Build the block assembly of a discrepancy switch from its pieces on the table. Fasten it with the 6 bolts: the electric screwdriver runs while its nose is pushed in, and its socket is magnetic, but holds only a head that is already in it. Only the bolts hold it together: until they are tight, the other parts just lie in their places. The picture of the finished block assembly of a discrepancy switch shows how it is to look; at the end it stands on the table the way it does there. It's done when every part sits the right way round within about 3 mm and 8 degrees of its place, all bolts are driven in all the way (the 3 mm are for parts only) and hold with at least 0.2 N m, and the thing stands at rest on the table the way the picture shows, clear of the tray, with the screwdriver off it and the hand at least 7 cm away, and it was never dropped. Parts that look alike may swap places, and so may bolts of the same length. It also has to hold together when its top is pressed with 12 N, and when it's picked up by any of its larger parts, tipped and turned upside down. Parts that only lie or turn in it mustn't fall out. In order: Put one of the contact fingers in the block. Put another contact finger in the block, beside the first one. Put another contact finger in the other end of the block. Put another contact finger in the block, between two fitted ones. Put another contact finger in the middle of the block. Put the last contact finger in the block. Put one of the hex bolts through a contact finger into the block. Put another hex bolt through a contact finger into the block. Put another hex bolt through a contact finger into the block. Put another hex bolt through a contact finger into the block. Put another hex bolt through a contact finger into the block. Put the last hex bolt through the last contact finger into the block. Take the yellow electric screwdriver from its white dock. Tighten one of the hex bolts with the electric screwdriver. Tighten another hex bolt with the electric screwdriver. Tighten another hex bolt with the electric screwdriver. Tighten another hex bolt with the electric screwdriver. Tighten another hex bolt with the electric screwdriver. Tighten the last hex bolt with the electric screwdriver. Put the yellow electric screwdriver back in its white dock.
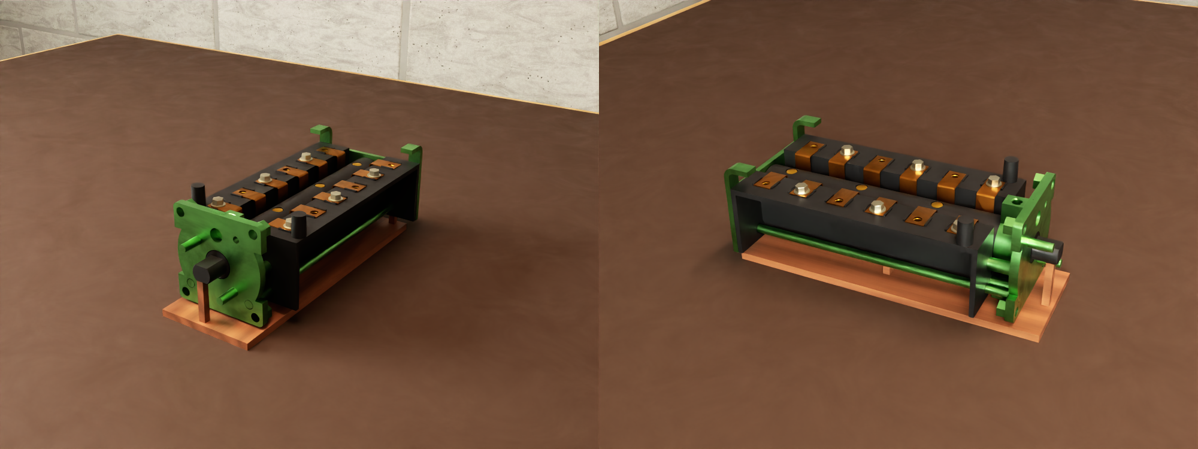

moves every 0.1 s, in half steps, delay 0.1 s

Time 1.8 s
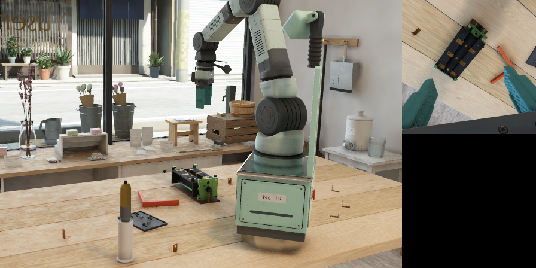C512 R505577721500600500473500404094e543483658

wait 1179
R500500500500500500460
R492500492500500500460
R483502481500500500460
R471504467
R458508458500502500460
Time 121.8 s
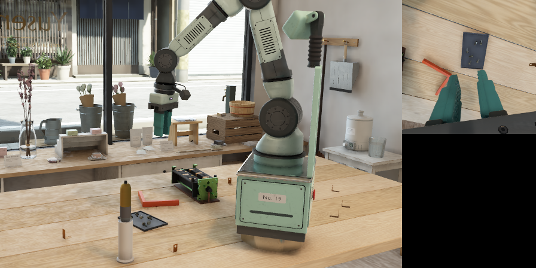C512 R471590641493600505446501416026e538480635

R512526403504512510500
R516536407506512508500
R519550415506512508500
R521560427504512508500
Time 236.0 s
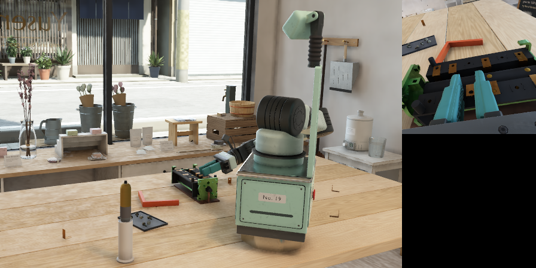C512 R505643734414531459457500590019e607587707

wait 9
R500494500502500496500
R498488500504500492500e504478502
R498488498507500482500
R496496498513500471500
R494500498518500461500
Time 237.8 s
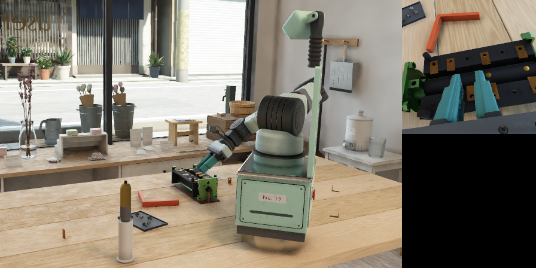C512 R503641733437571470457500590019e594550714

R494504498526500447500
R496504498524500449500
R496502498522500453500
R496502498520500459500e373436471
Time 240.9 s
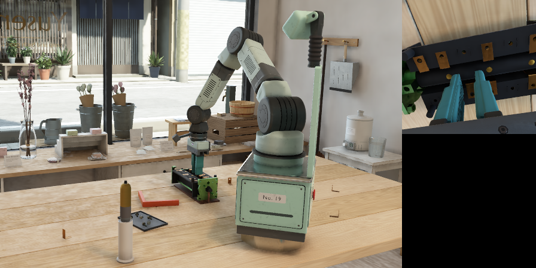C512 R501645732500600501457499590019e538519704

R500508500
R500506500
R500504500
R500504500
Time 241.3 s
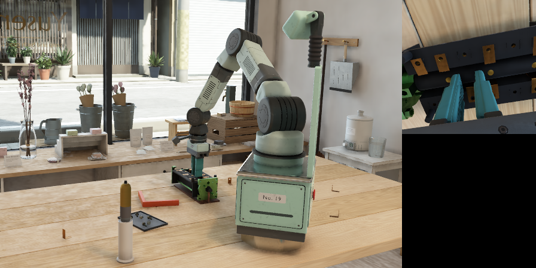C512 R501646731500600501456499590019e537520704

R500504500
R500504500
R500504500
hold
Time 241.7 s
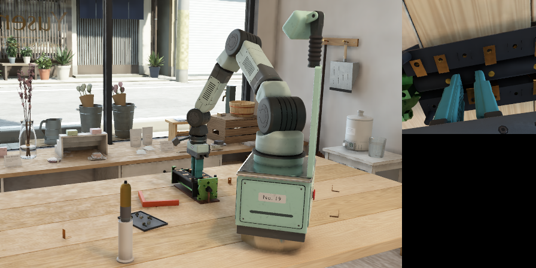C512 R501647731500600501457499590019e537520704

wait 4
R500500500500500500497
hold
hold
R500500500500500500497
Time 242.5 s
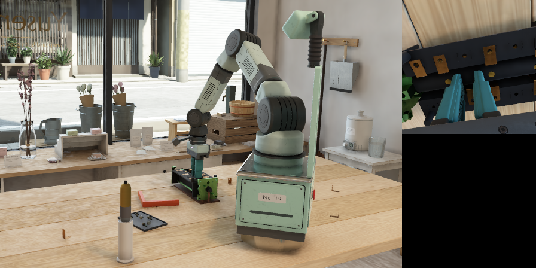C512 R501647731500600501457499590016e537520704

hold
R500500500500500500497
hold
hold
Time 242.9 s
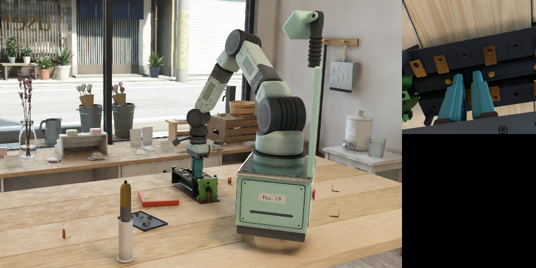C512 R501647731500600501456499590013e537520704

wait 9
R500490498
R500474498
R500458494498500502500e524472489
R503448486496500504500
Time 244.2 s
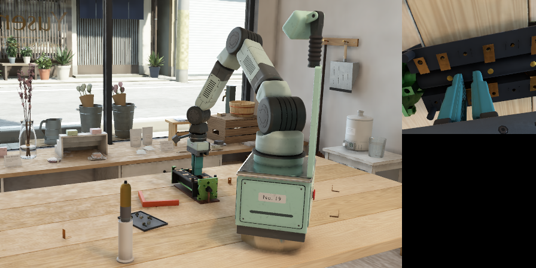C512 R501642731500600500457500590013e539517703

R515458469494500510500
R526480451493500516500
R530494449491500516500
R524500457493500514500
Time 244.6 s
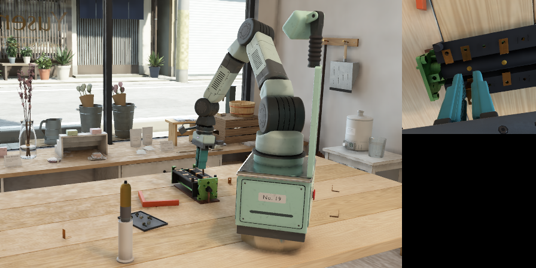C512 R505636722490599495457500590013e550510700

R517508471496500508500
R509512486498500504500
R504510496
hold
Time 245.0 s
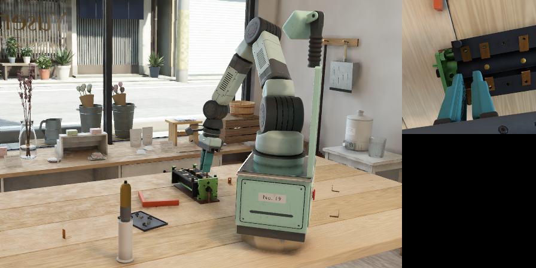C512 R508638718485599494457499590013e553511701

hold
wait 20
R500506500
R498514500498500502500e509516514
R498520498
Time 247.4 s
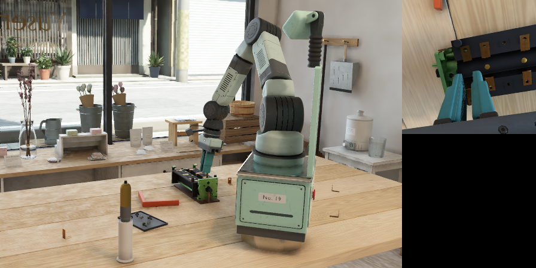C512 R508639718485599493456500590013e554512702

R500520500
R500520500
R500518500
R500514500
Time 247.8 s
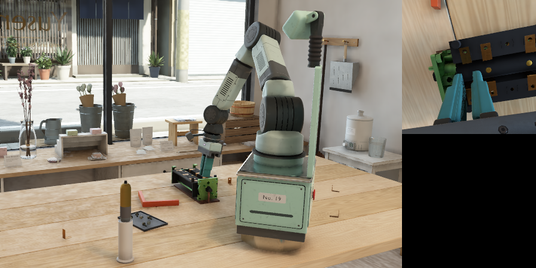C512 R507644718485599493457500590013e552515704

R500512500
R500510500
R500508500
R500506500
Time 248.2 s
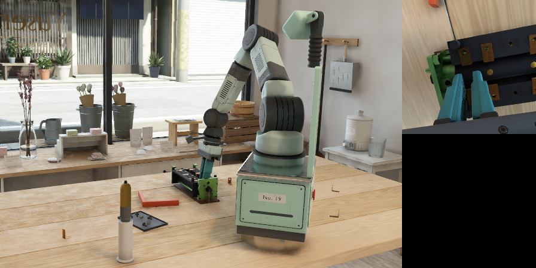C512 R508646718485599493457500590013e551517705

hold
hold
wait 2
R500500500500500500503
hold
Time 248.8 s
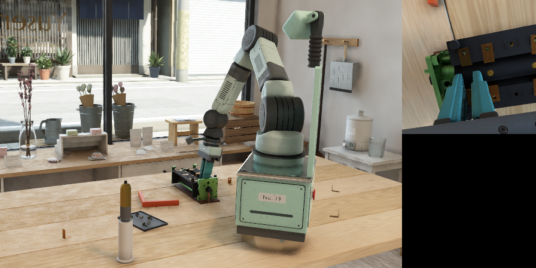C512 R508646718485599493457500590013e551517705

hold
hold
hold
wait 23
R500496500
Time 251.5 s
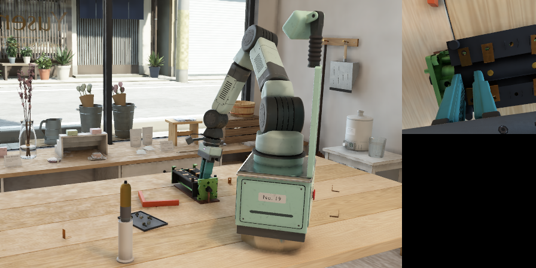C512 R508646718485599493457500590016e551517705

R500488500502500496500
R500486500506500490500
R498490500509500482500
R498494500509500480500
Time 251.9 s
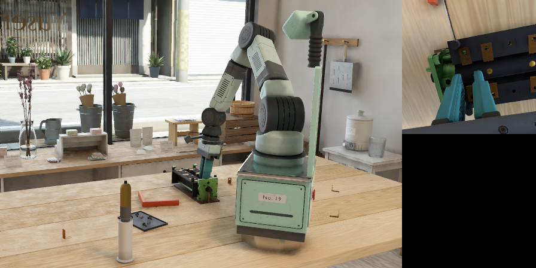C512 R507644718492600496457500590016e544513701

R498498500507500484500
R500500500506500492500
hold
hold
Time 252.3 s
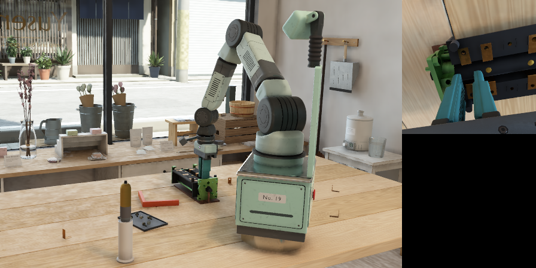C512 R507644718499600501457499590016e536511698

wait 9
R500500500500500498500
hold
hold
hold
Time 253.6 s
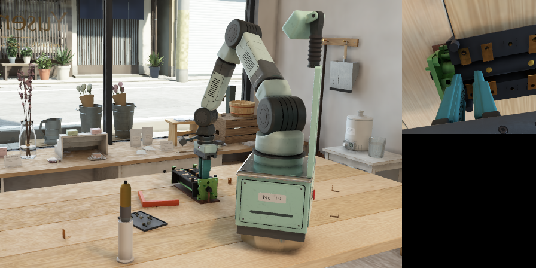C512 R507644718500600500457500590016e536512697

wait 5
R500504500
R500508500
R500510500
R500508500
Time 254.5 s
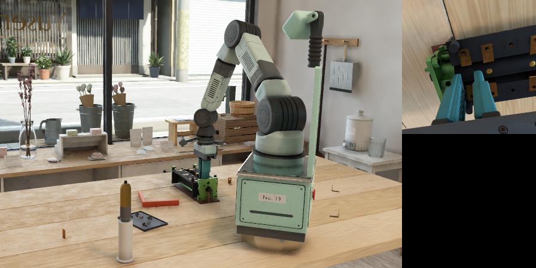C512 R507645718500600500457500590016e535513698

R500506500
hold
R500502500
R500504500
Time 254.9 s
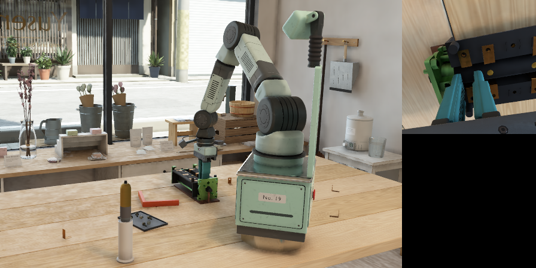C512 R507646718500600500457500590016e535513698

R500506500
R500504500
R500504500
hold
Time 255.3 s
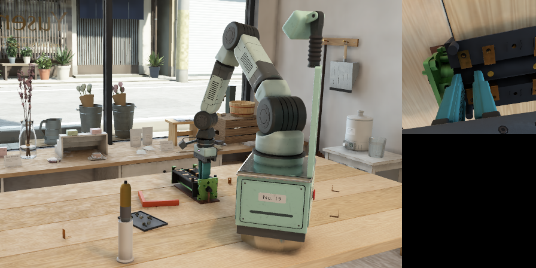C512 R507647718500600500457500590016e534514699

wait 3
R500500500500500500497
hold
hold
R500500500500500500497
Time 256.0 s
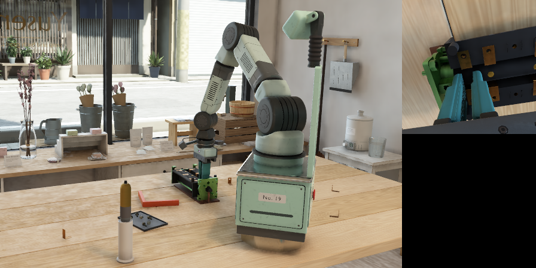C512 R507647718500600500457500590013e534514699

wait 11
R500494500498500502500
R500486500496500508500
R502482500493500514500
R502484500491500518500
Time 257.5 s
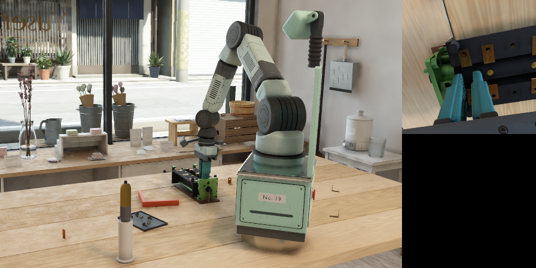C512 R507645718495600498457500590013e541513700

R502492502493500514500
R500502502496500508500
R500506500
hold
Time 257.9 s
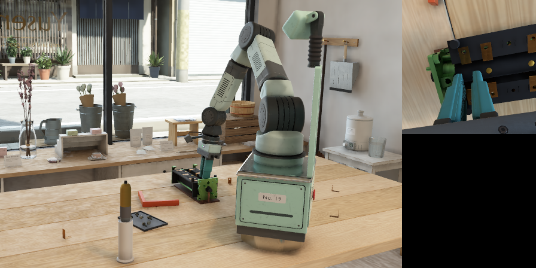C512 R508645718488599494457500590013e548514703

hold
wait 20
R500502500498500502500
R500504500498500504500
R500504502498500504500
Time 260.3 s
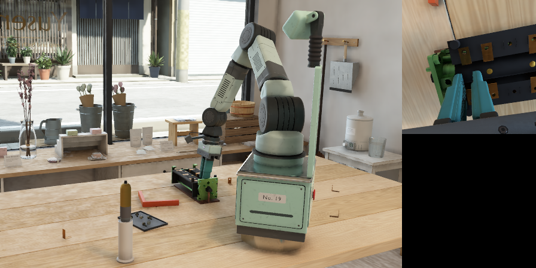C512 R508645718486599493457500590013e550515704

R500504500
R500504500
R500504498
R500504500
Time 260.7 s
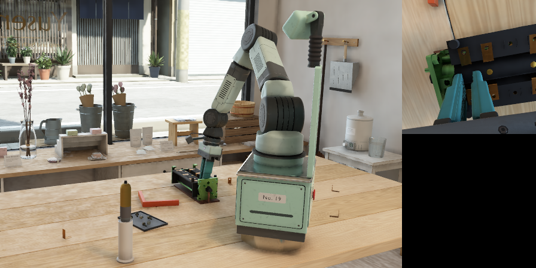C512 R508646718485599493457500590013e550516705

R500504500
hold
R500502500
hold
hold
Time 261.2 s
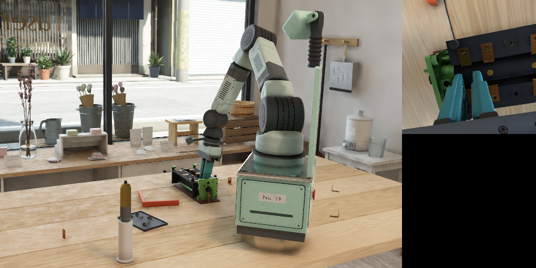C512 R508647718485599493457500590013e550516705

hold
hold
hold
R500500500500500500503
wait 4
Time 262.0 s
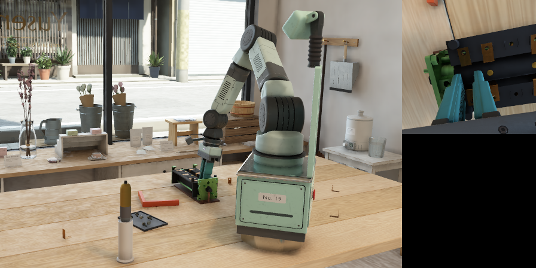C512 R508647718485599493457500590016e550516705

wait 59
R500492500
R500478500e514488493
R502466508500502500510
R505458526502508498500
R508460544502522494500
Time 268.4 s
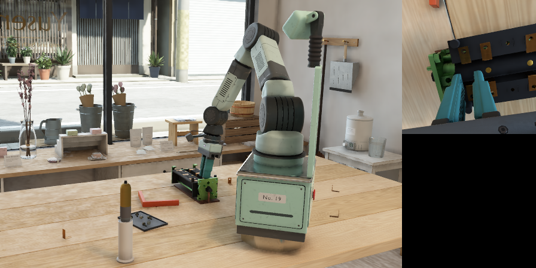C512 R508641719485599493458500591026e553513702

R514472559504540490500
R519484567503554486500e474494493
R521494567503560482500
R523500563501560482500
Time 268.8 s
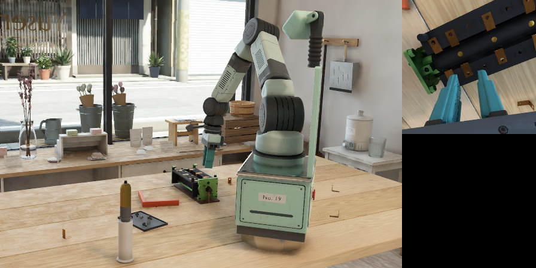C512 R511636732493600499489500599026e549511700

R525500563499560482500
R528502561497560482500e475526515
R528500559495560484500
R530502559493560484500
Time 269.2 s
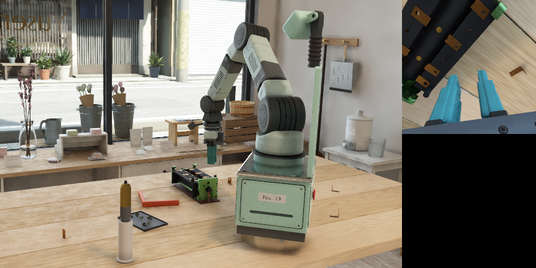C512 R517636746506600498533500594026e543516703

R532504559493560484500
R534510557491560484500e475556529
R536518555487560486500e469568529
R536526549488560488500e465578529
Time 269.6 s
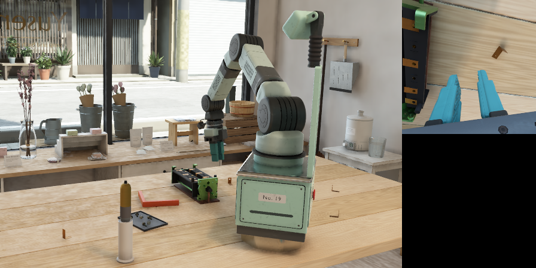C512 R524637758514598486572500570026e537529709

R532534541488556490500e473586529
R529542537488554492500e489596530
R527546531490546496500e505596530
R527546527492534496500
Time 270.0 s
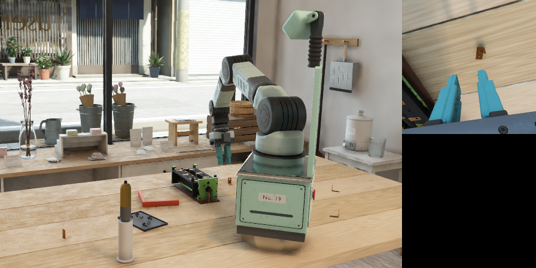C512 R531645767511595472594500535026e535549716

R523544523494522498500
R517538517498512500500e512562512
R508530510500504500500
R500520504
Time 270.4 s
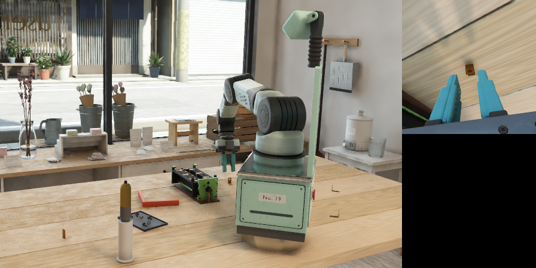C512 R535654771507594466598500520026e537562719

R500510500
hold
hold
hold
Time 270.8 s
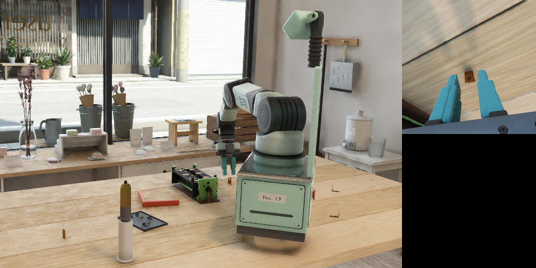C512 R535656771507594467598499521026e537563719

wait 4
R500502500500500500493
R500510500
R500516500500502500500
R500516498
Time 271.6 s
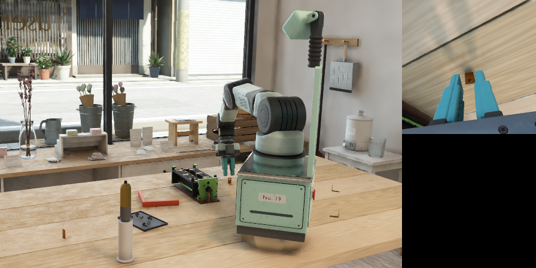C512 R535657771507594467598499520019e537565719

R500514498500502500500
R500514498e494516498
R500512500500502500500
R498510500500502500500
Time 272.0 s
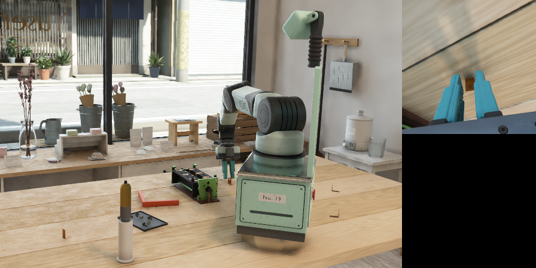C512 R535660771507594467598499519019e537567719

R500510500
R500508500
R500506500
hold
